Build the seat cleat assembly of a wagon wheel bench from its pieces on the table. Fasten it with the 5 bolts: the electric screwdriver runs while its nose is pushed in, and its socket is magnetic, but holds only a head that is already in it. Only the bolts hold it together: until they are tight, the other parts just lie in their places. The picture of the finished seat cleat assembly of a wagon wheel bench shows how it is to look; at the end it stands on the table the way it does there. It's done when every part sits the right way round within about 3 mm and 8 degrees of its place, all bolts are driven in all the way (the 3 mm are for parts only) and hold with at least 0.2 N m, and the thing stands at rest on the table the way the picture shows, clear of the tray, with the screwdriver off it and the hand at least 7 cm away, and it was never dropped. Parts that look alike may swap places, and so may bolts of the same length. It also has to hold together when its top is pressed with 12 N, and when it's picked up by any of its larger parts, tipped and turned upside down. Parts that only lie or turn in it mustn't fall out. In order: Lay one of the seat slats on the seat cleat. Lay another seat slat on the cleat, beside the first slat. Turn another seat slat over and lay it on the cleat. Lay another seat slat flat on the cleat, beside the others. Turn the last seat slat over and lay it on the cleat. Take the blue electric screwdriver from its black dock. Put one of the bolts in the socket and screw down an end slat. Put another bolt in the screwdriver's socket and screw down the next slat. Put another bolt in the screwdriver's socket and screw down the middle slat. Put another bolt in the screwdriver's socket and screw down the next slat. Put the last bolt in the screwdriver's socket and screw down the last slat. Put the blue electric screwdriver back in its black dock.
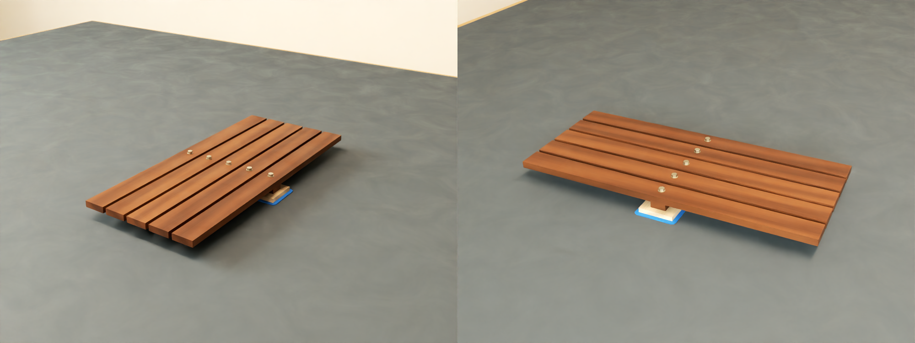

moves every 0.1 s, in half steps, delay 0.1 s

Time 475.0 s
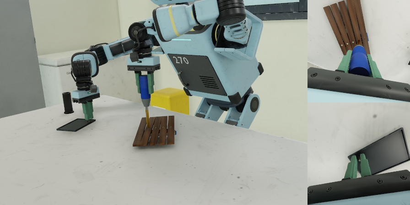C515 R420619634500600500433500425010e423561712 L484583580499600500415499553036e558514560

L498506499
L500510500
L500512500
L500512500
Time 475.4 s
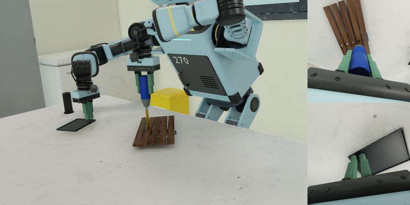C515 R420618634500600499433500425010e423561712 L484583580499600500415499553036e558515560

hold
hold
hold
hold
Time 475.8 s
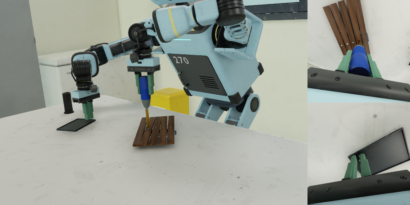C515 R420619634500600499433500425010e423561712 L484584580499600499415499553036e558515560

hold
hold
L501510498
hold
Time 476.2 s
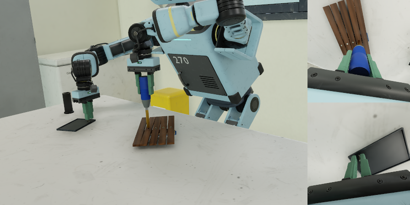C515 R420619634500600499433500425010e423561712 L484584580499600499415499553036e558515560

L498510499
L498510499
hold
hold
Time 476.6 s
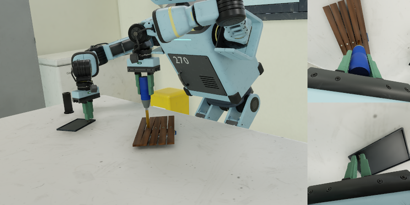C515 R420618634500600499433500425010e423561712 L484584580499600500415499553036e557515560

hold
hold
L500510500
hold
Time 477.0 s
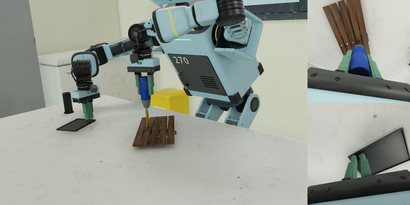C515 R420618634500600499433500425010e423561712 L484584580499600500415499553036e557515560

L501510498
hold
hold
L500510500
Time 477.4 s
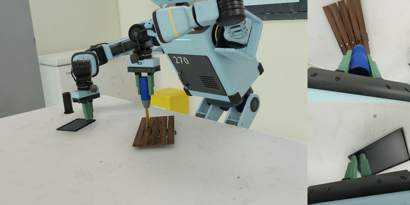C515 R420618634500600499433500425010e423561712 L484584580499600500415499553036e558515560

hold
L498510499
hold
hold
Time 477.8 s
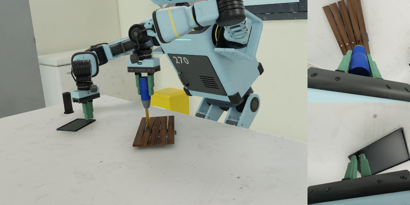C515 R420618634500600499433500425010e423561712 L484585580499600499415499553036e557515560

hold
L501510498
hold
hold
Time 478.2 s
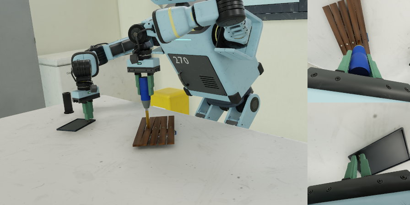C515 R420618634500600499433500425010e423561712 L484585580499600500415499553036e557515560

L500510500
hold
hold
hold
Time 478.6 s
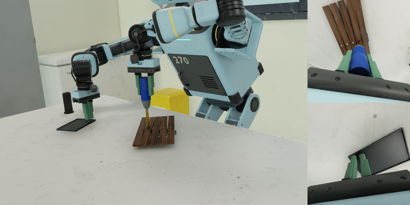C515 R420618634500600499433500425010e423561712 L484585580499600500415499552036e557515560

L498510499
hold
hold
hold
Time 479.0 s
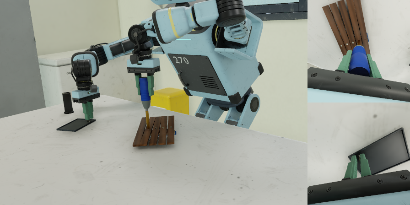C515 R420618634500600499433500425010e423561712 L484585580499600500415500553036e557515560

hold
hold
hold
L500510500
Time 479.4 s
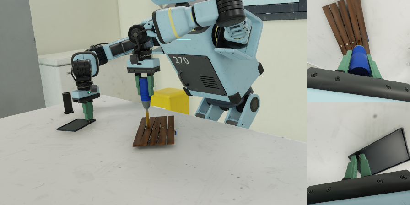C515 R420618634500600499433500425010e423561712 L484585580499600500415500553036e557515560

hold
hold
hold
hold
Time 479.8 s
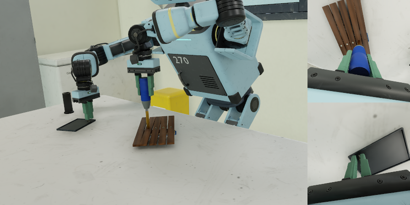C515 R420618634500600499433500425010e423561712 L484585580499600499415500553036e557515560

hold
hold
hold
hold
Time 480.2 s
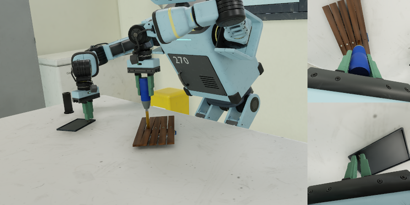C515 R420618634500600499433500425010e423561712 L484585580499600499415500553036e557515560

hold
hold
hold
hold
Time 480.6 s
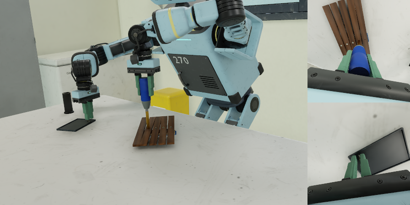C515 R420618634500600499433500425010e423561712 L484585580499600499414500552036e557515560

hold
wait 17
L500506500
L501502498
L508500493505500509500
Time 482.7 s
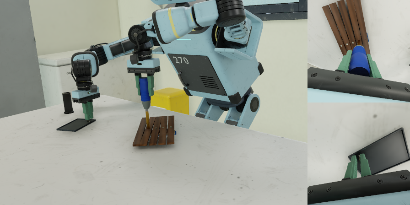C515 R420618634500600499433500425010e423561712 L484585580499600499415500553036e557515560

L521504486512500520500
L533506480518500529500
L539508477520500533500
L537512476520500533500
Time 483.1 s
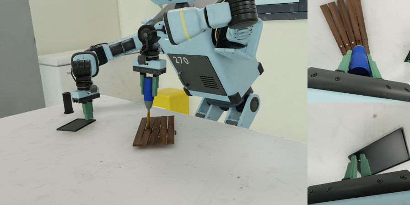C515 R420619634500600499433500425010e423561712 L488585578487599507416485552036e570519556

L534514476518500529500
L526510483513500523500
L516504490507500513500
L508498493
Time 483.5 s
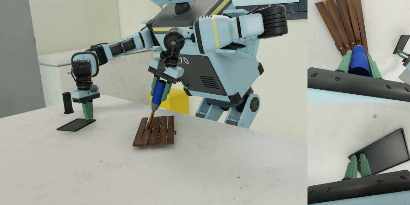C515 R420618634500600499433500425010e423561712 L495587573465591521422459548036e591529553

L505492497
L504492498e504492501
Re500500500 L503494500
L500498500502500501500e502496501
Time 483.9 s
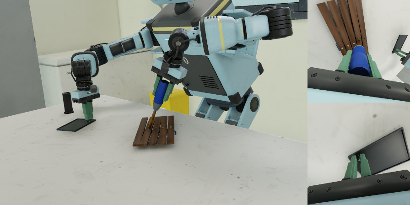C515 R420619634500600500433500425010e423561712 L497586572464591521423458548036e593530554

hold
hold
hold
hold
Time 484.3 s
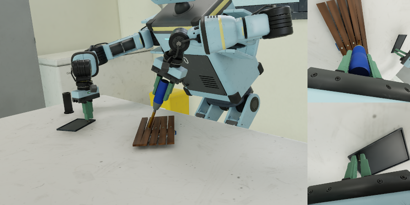C515 R420618634500600499433500425010e423561712 L497586572463590522423457548036e593529554

hold
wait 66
R498500503500504500500
R491500508500512500500
R486502512500516500500
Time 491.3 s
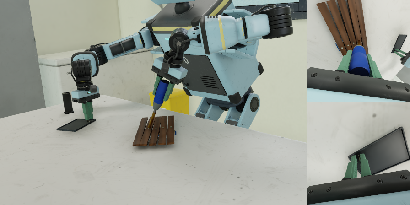C515 R419619635500600500432500427010e423561712 L497586572463590522423457548036e593529554

R483504515
R487506513
R494508508
R499508502
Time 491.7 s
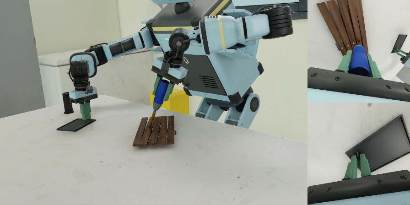C515 R416619637500600499428500431010e422561714 L497586572463590522423457548036e593529554

R501510498
R501510498
R502510501
R502508501
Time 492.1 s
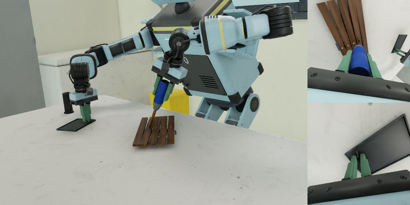C515 R416622637500600500428500431010e422562714 L497586572463590522423457548036e593529554

hold
hold
hold
hold
hold
hold
hold
hold
hold
hold
hold
R500504500
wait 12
R500504500500500500497
hold
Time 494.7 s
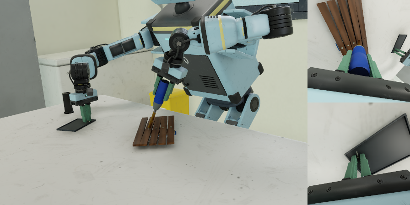C515 R416622637500600499428500431010e423563714 L497586573463590522423457548036e593529554

R502500501
R502496501
R499490502500500500497
R493488502
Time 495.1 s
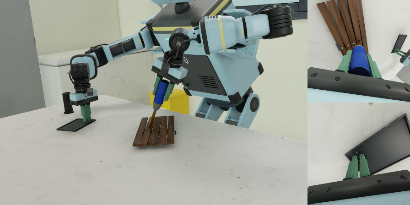C515 R417622637500600499428500431007e423563715 L497586572463590522423457548036e593529554

R491492505
R488500506
R489504504
R495508503
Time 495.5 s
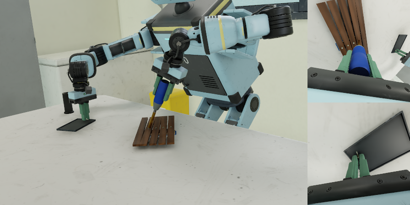C515 R415620638500600499428500431006e422562715 L497586572463590522423457548036e593529554

R499508502
R500506500
R501502498500500500504
hold
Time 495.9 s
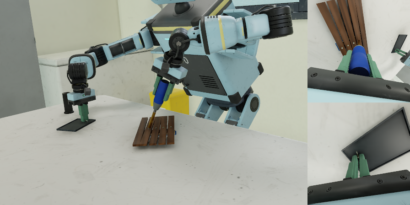C515 R414622638500600499428500431006e422563716 L497586572463590522423457548036e593529554

R500498500
R500492500
R502486497
R509486492
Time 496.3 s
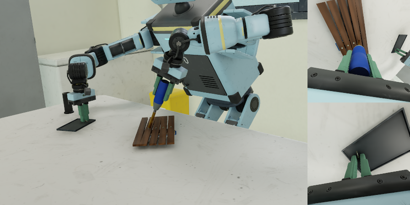C515 R414621638500600499428500431010e422562715 L497586572463590522423457548036e593529554

R513488487
R514492486
R511496489
R508500493
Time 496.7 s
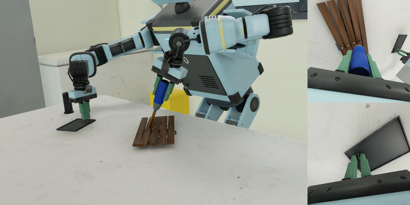C515 R416619636500600499428500431010e423562713 L497586572463590522423457548036e593529554

hold
hold
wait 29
R499502502
R499506502
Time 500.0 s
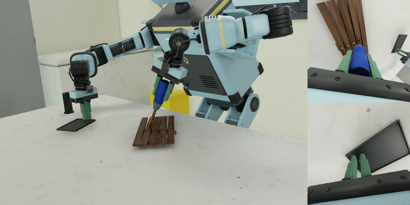C515 R417619635500600499428500431010e423562713 L497586572463590522423457548036e593529554

R499510502
R500512500
R500512500
R500510500
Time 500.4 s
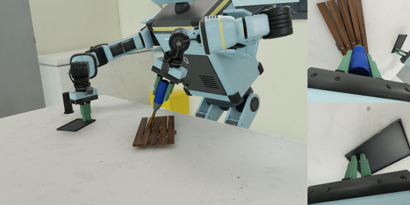C515 R417620635500600499428500431010e423562713 L497586572463590522423457548036e593529554

R499508502
hold
hold
hold
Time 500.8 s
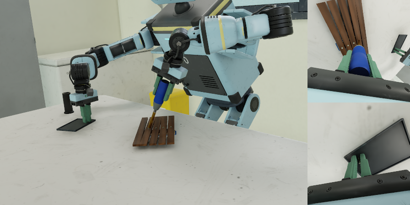C515 R417622635500600499428500431010e423563713 L497586572463590522423457548036e593529554

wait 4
R500502500502500501490
hold
R500502500500500500500
hold
hold
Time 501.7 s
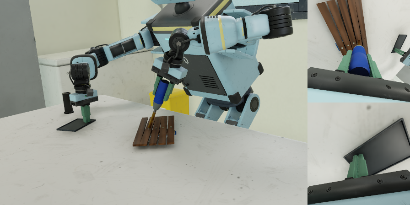C515 R417622635500600500428500431002e423563712 L497586572463590522423457548036e593529554

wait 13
R500498500 L500494500
R500492500 L499488502
R501478498498504499500 L495478509502500504500
R507460498498510499500 L489472520505500507500
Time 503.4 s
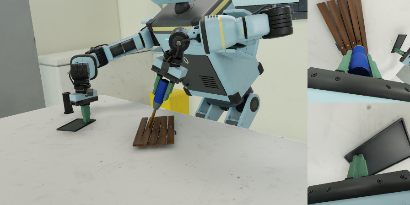C515 R417622635500600500428500431002e423563713 L497586572463590522423457548036e593529554

R511446496498522496500e493474499 L479466537509500512500
R515438494499538492500 L465462557511500519500
R519430492498560486500 L455460569514500524500e486492499
R524424489496580482500 L452464577516500525500
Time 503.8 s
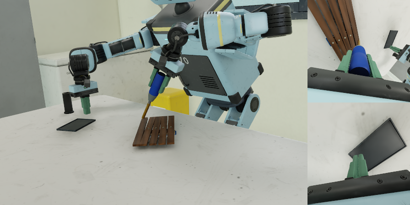C515 R419611634503600498417501444002e422559713 L492579580456586526427448545036e593528554

R527426488499590479500 L450474576516500525500
R530436488501592476500 L449486572514500524500
R530436485503590477500 L453492560511500519500e463498499
R530438485507588475500e495486496 L464502543509500512500
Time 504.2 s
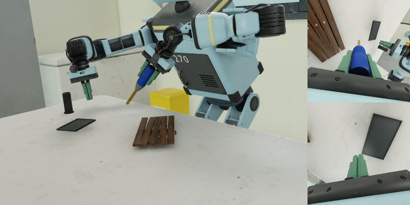C515 R424595632514599492401514504002e422555713 L481573596441573535438432539036e587528553

R535444484510586472500 L476506527
R542450479511588470500 L485508516502500504500
R546474478515586468500 L491508508
R547494473518584468500 L496504502
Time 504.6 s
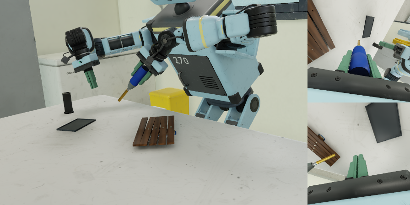C515 R431583628526595485428529563002e421553711 L475574603438568537442427536036e581528553

R547518473520586465500e504520495
R545540475524588463500
R542554479525586461500
R539558480525580461500
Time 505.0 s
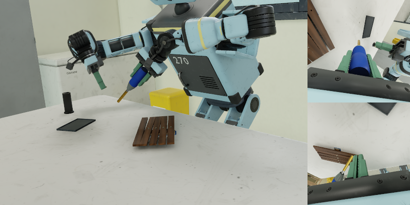C515 R441586623538590479488527596002e422557710 L475575603437568538442427536036e580528553

R531556484526570464500
R526552487521556471500
R519544492516540480500
R512532494510522487500
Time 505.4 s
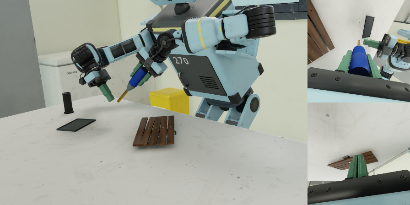C515 R447597620547584474538508592002e424566711 L475575603437568538442427536036e580528553

R505518497504510495500
hold
hold
R500500500500500500500
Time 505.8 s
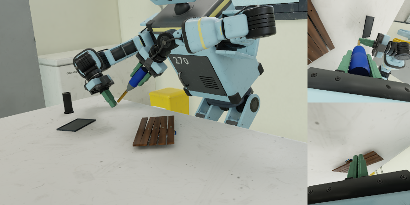C515 R450603619549582471552499586002e425569712 L475575603437568538442427536036e580528553

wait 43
L500500503
L497504508
L493506512
L491506511
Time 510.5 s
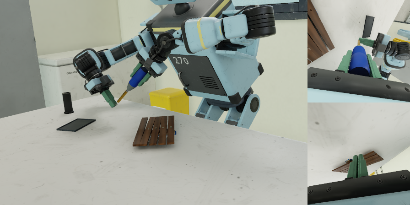C515 R450603619549582471552499586002e425569712 L475575603437568537442427536036e579528553

R500498500 L494506508
L495504503
L496502502
L495502503
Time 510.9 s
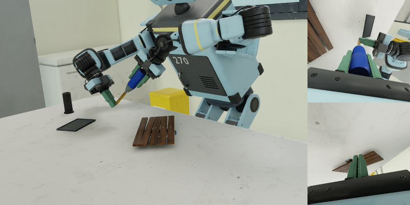C515 R450603619549582471552499586002e425569712 L473577605437568538442427536036e577528553

L495502503
hold
L499500502
hold
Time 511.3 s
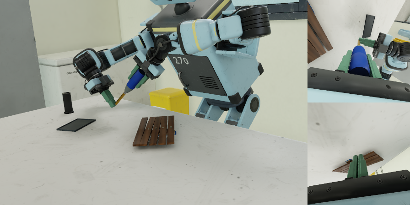C515 R449603619549582472552499586002e425569712 L472578606438569537442427536036e576528553

L499500502
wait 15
L499500502
L498502503e494494501
Re499494502 L495506503
L492506504e489498501
Re498508499 L493512505
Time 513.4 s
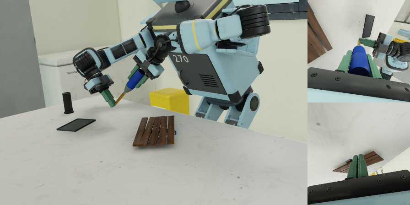C515 R449603619548583471552499586002e425568712 L472578606437568537442427536036e575527553

Le490492503
hold
hold
hold
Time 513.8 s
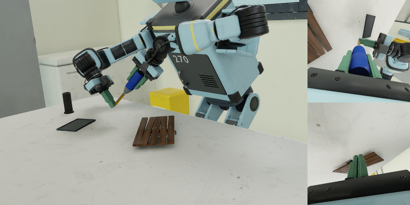C515 R449603619548583472552499585001e425567712 L471579606437568537442427536036e574527553

hold
hold
L499500502
L503498500
L503496500
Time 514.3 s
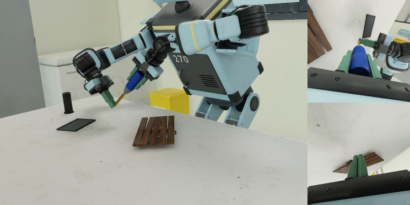C515 R449604620548583472552499585001e425568712 L471579606438569538442427536036e574527553

L503496500
L503496500
hold
hold
